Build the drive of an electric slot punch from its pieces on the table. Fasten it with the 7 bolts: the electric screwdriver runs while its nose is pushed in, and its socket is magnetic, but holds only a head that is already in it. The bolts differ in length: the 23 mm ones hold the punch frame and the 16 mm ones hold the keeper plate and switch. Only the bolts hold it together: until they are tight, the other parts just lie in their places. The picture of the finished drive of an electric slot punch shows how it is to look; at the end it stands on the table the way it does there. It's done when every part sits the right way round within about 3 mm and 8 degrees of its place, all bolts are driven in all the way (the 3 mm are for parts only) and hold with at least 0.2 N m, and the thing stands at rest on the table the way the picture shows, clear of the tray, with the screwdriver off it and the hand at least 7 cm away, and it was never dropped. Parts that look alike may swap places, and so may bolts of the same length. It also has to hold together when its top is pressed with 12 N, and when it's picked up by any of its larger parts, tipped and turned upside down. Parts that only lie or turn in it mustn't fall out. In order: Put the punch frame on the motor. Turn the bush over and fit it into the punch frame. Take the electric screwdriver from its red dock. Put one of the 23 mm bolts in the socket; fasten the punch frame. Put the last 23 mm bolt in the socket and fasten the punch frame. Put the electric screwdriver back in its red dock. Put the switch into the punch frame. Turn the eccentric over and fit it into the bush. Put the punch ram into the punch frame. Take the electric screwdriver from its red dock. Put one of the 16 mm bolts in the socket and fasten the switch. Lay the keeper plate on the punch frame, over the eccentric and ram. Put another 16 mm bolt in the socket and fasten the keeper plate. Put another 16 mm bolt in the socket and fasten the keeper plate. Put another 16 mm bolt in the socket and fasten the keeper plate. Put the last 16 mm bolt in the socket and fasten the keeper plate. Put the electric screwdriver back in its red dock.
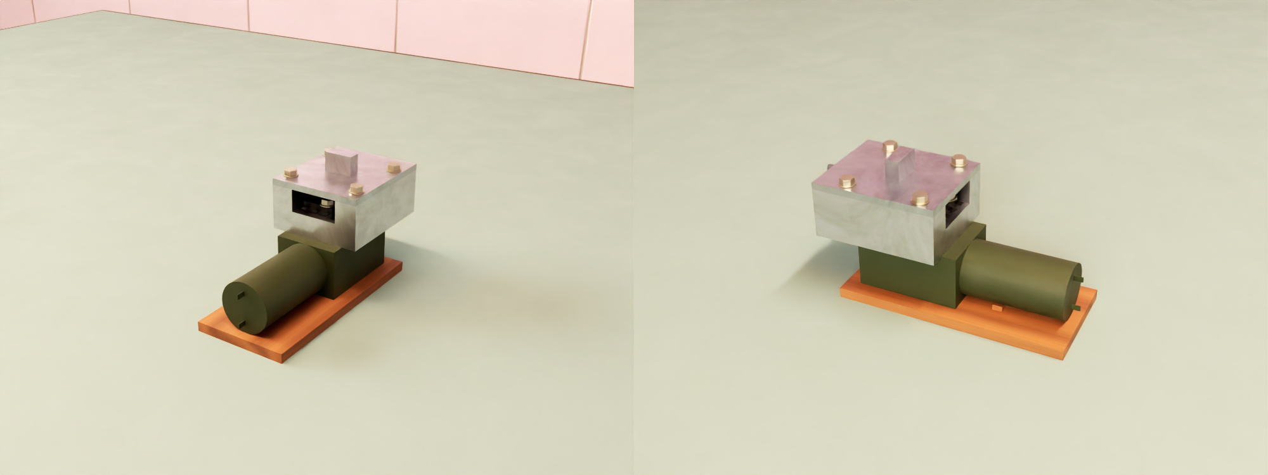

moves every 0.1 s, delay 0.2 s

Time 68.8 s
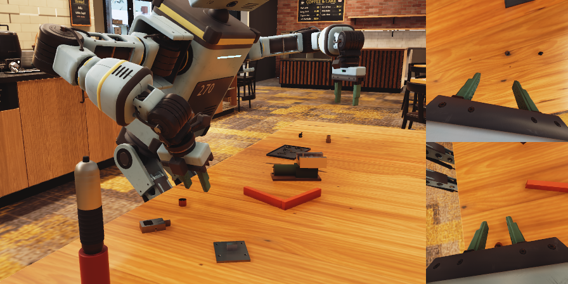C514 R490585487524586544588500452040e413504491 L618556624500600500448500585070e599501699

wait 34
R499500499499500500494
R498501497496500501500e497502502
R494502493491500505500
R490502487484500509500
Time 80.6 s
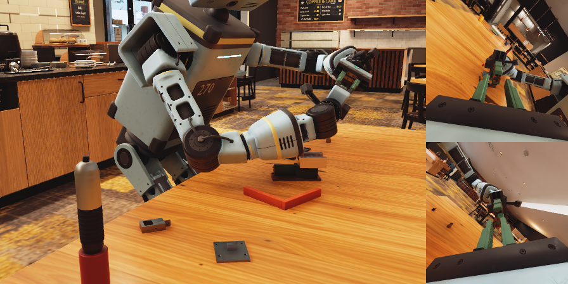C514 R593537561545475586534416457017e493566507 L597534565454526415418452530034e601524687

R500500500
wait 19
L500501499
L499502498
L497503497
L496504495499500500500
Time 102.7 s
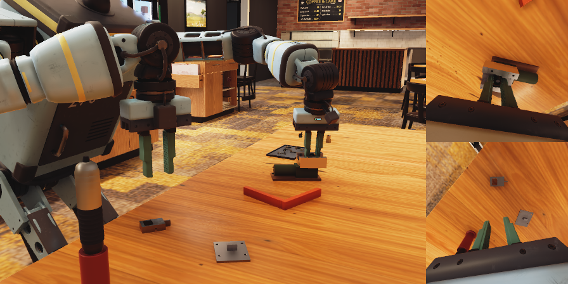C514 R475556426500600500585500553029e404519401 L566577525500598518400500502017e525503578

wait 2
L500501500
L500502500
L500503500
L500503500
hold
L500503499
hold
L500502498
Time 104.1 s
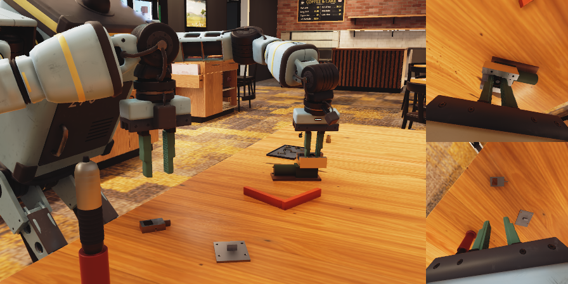C514 R475556426500600500585500553029e404519401 L566577525500598519400500502017e525504577

L500502499491500500500
L500502499490500500500
L500502499491500500500
L500502499492501500500
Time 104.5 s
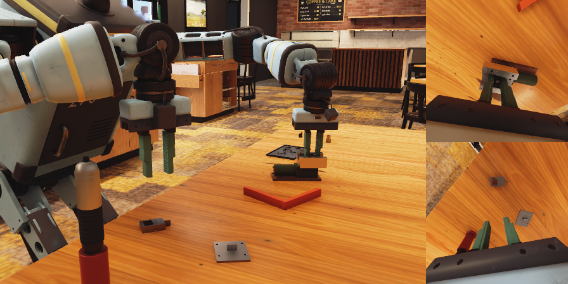C514 R475556426500600500585500553029e404519401 L566577525500600510400500502017e526503582

L501502500494501500500
L500502501497500501500
L500502501
hold
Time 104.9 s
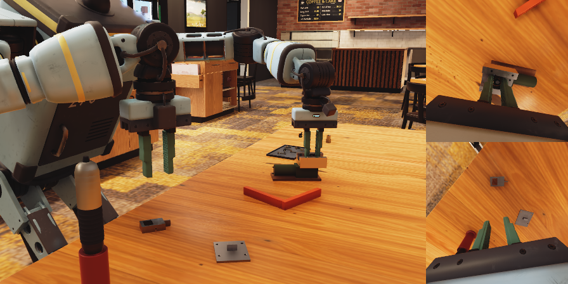C514 R475556426500600500585500553029e404519401 L566577525500600500400500503017e526504589

hold
L500502501500500500500
hold
hold
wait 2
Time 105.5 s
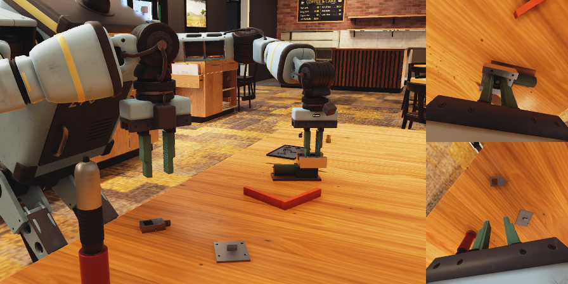C514 R475556426500600500585500553029e404519401 L566577525500600499400500502017e526504589

hold
L500501501
L500498501
L500495501
L500492500
L500490501
L500490501
L501492500
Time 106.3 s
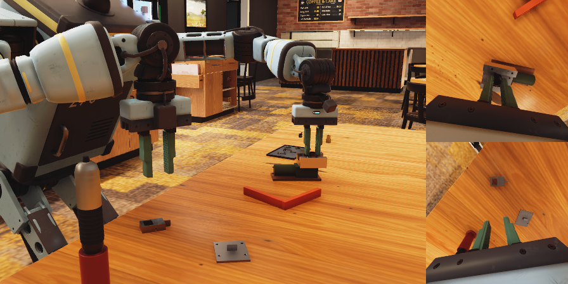C514 R475556426500600500585500553029e404519401 L566575525500600499400500502017e526503590

L501495500
L501497500
hold
hold
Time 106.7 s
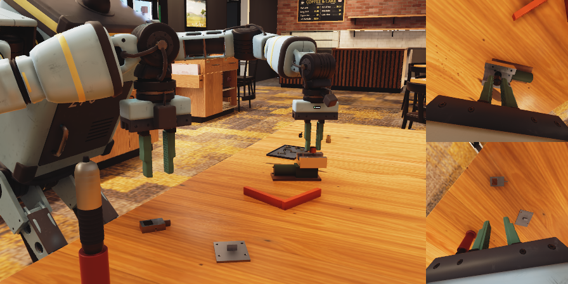C514 R475556426500600500585500553029e404519401 L566572525500600499400500502017e526501590

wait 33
L499501500502500500500
L499503500505500500500
L499506499509500499500
L499509499512500499500
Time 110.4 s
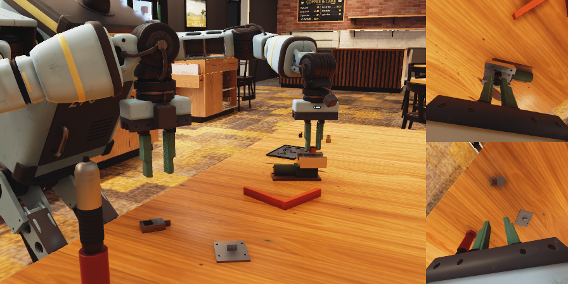C514 R475556426500600500585500553029e404519401 L566572525500600501400500502017e526501589

L499509500511500500500
L499508501507500500500
L500505501503500500500
L501503501
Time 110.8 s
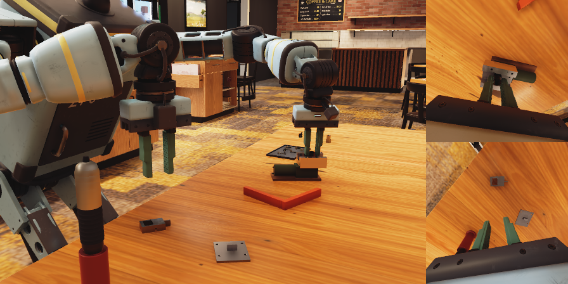C514 R475556426500600500585500553029e404519401 L565575525500599517400500502017e526503580

hold
hold
hold
hold
hold
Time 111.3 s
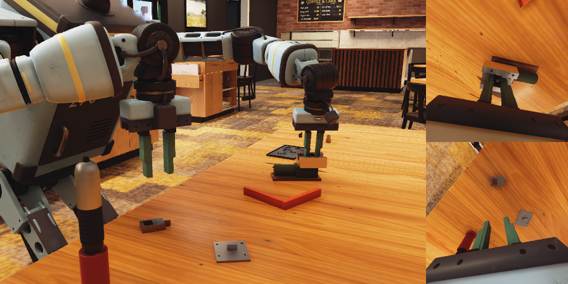C514 R475556426500600500585500553029e404519401 L566577525500598518400500502017e525504579

hold
L500502500
L500503500
L500503499
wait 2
L500502498
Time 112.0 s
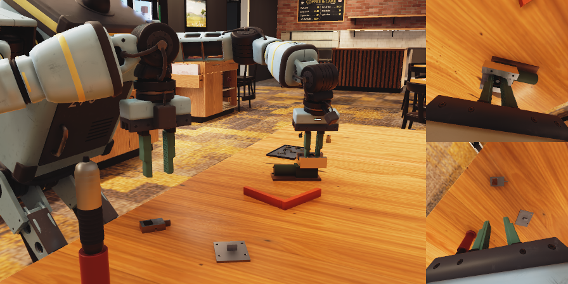C514 R475556426500600500585500553029e404519401 L566577525500598518400500502017e525504578

hold
L500502498
hold
L500502498498500500500
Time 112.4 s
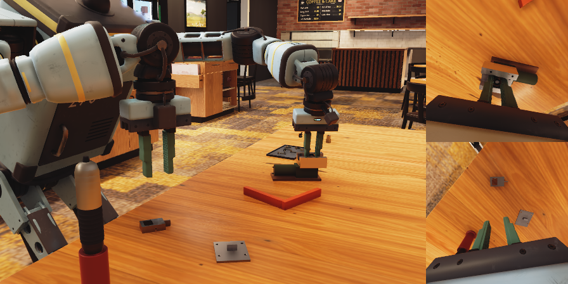C514 R475556426500600500585500553029e404519401 L565577525500598518400500502017e525504578

L501501499495500500500
L501500499491500500500
L500501500490500500500
L500501500491500500500
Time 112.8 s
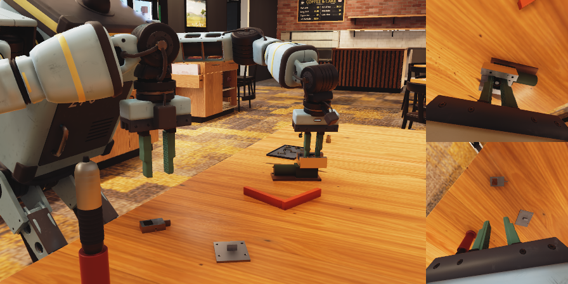C514 R475556426500600500585500553029e404519401 L565578524500599515400500502017e525504580

L500502501492500500500
L500502501494500500500
L500502501
L500502500
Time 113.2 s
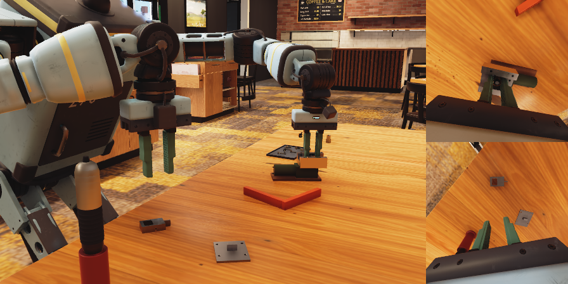C514 R475556426500600500585500553029e404519401 L565578525500600500400500502017e526505589

L500503500
hold
hold
hold
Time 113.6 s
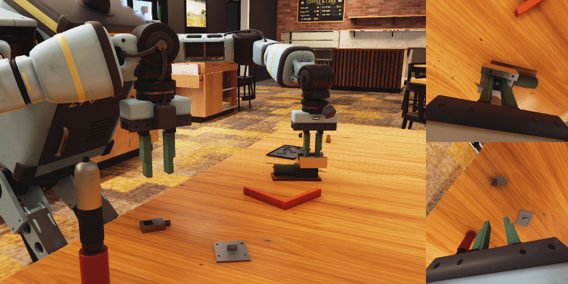C514 R475556426500600500585500553029e404519401 L565579525500600499400500502017e526505589

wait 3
L500500500
L501499500
L501498500
L501498500500500500514
L501499500500500500506
L500500500
hold
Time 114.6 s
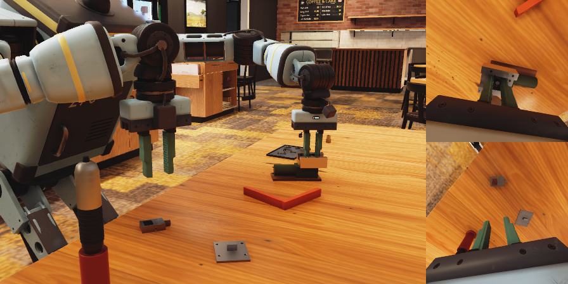C514 R475556426500600500585500553029e404519401 L566578525500600499400500502021e526505589

hold
L500497500
L500494500
L500495500
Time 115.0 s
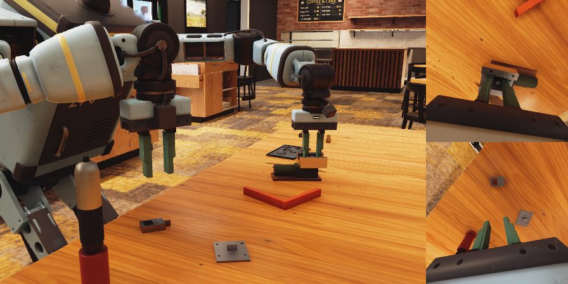C514 R475556426500600500585500553029e404519401 L566578525500600499400500502023e526505589

L500498500
L500499500500500500487
hold
hold
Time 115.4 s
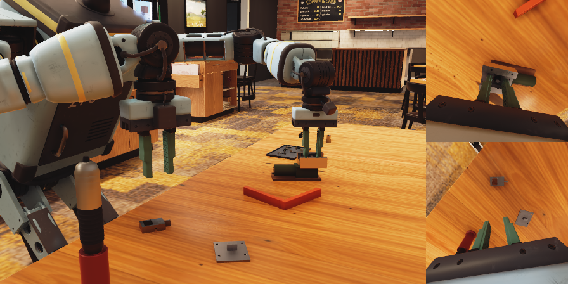C514 R475556426500600500585500553029e404519401 L566577525500600499400500502016e526504590

hold
hold
L501502500
L501504500
L500505500
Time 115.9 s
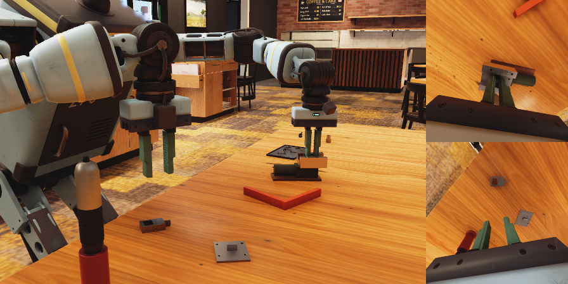C514 R475556426500600500585500553029e404519401 L565577525500600499400500502010e526504590

L500506501
L500506501
L500504500
L500503500
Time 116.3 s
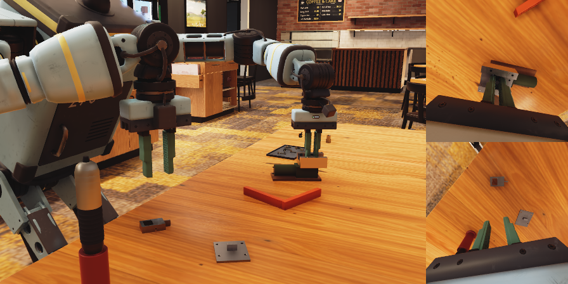C514 R475556426500600500585500553029e404519401 L565579525500600499400500502010e526505590

hold
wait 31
R500500500500500500533
R500498499500502500500 L500500500
R499496497500505500500 L500498499
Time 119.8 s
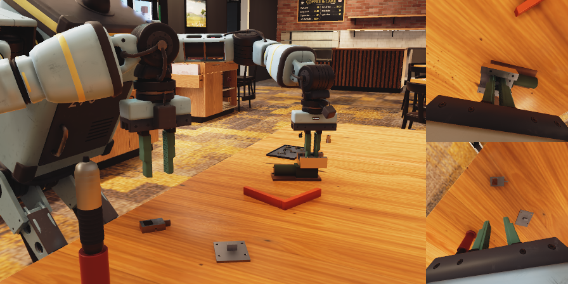C514 R475556426500600500585500553029e404519401 L565579525500600499400500502010e526505589

R497489491500512500500 L500493499
R495481485500522500500e492483496 L500488500
R492475480500530500500 L500483502
R490473476500536500500e487479495 L500478504
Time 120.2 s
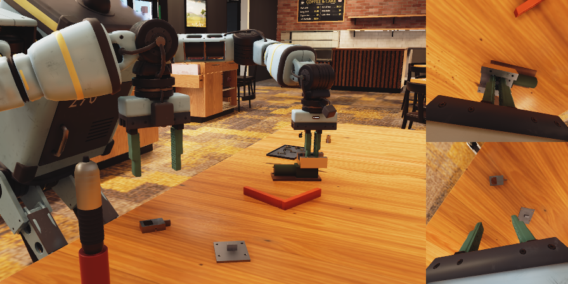C514 R475554424500600500589500545062e404518401 L565578525500600499400500502010e526505589

R489475473500540500500e485479496 L500479514500505500500
R488477472500541500500 L500484528500513500500
R489479472500540500500 L501487541500518500500
R490482473500540501500e489487498 L500493550500521501500
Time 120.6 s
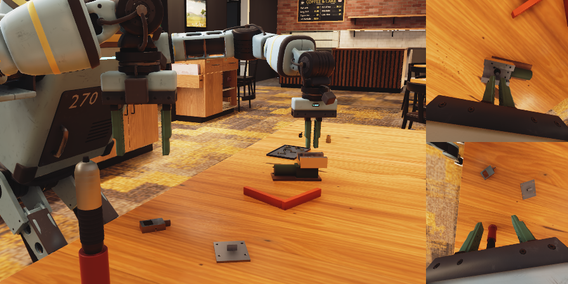C514 R470543414500600500600500493062e398509399 L565570528500600499400500505010e526501593

R490481473500541500500 L501490552500522500500e490496546
R490483473499541500500 L499489553500523500500
R489486472499540500500 L499488551500523500500
R488492472500540501500 L499495552501522501500
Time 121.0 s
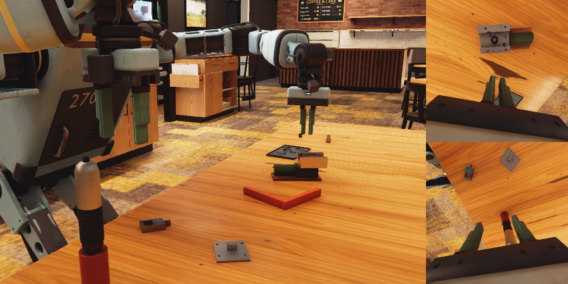C514 R465532400501600500572499430062e391501398 L566563551501600499408501539010e522497618

R490491474500537500500 L500490552500523500500
R491496478500532500500 L498491554500523500500
R494499485500523500500 L497492550501521500500
R496499491500514500500 L498494541501518500500
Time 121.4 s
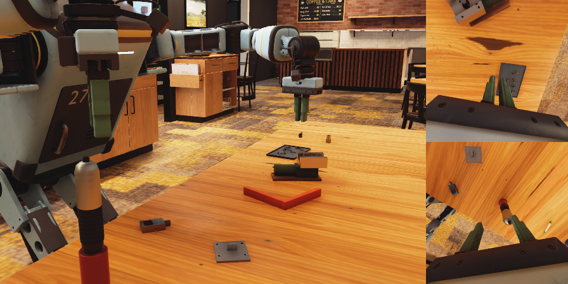C514 R461529390500600500527500404062e389501398 L566560571501600499424501565010e516498631

R498499495499507500500 L499495528500513501500
L501496517500507501500
L501498508501503500500
hold
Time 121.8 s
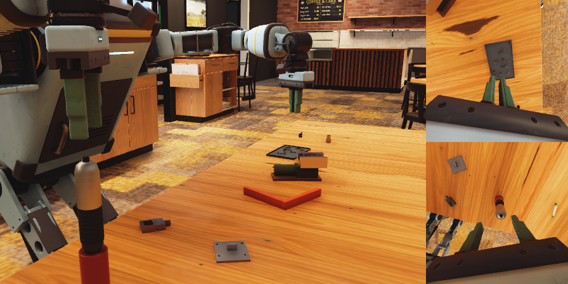C514 R458528385500600500502500400062e388501398 L565557589500600499445501583010e509500643

hold
L500500500500500500500
hold
hold
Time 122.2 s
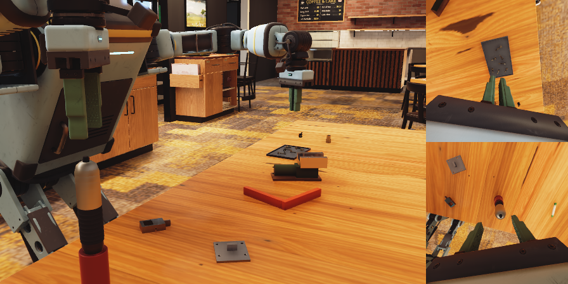C514 R458528385500600499502499400062e388501398 L566557591500600500447501585010e508500644

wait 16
R500501500
R500502499
R500506497
R499511495
R499517495
R499524496
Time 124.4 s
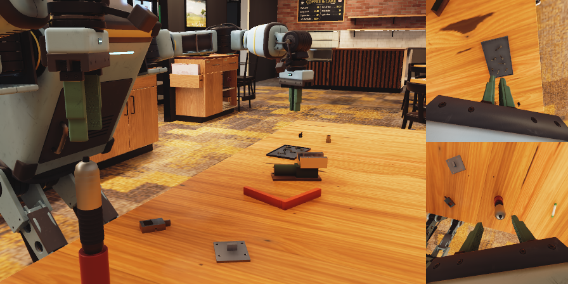C514 R458530384500600499502499400062e387501398 L566557592500600500447501585010e508500644

R499529497
R499531499
R500530500
R500527500
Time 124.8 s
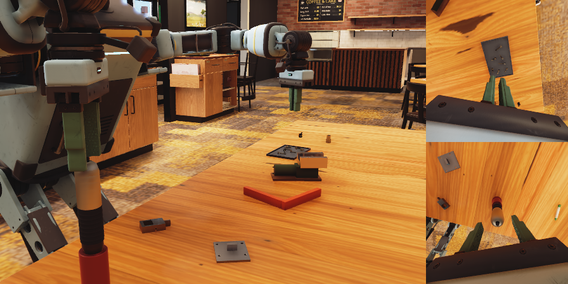C514 R458541382500600499502499400062e385506398 L566557591500600500447501585010e508500644

R500521500
R500514500
R500509499
R500505499
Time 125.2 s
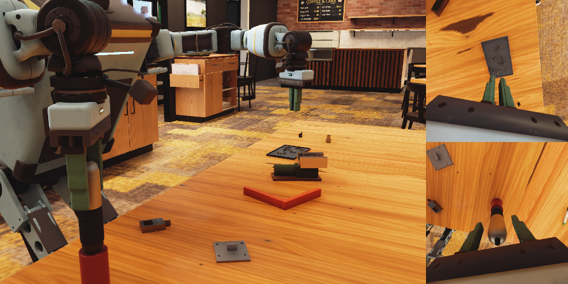C514 R458551383500600499502499400062e383508398 L566557591500600500447501585010e508500644

R500502499
hold
hold
R500500500500500500460
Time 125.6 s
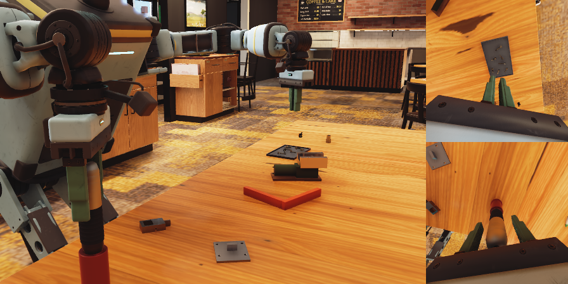C514 R458554382500600499502499400062e383509398 L566557591500600500447501585010e508500644

R500500500500500500460
R500500500500500500460
R500500500500500500461
R500500499500500500500
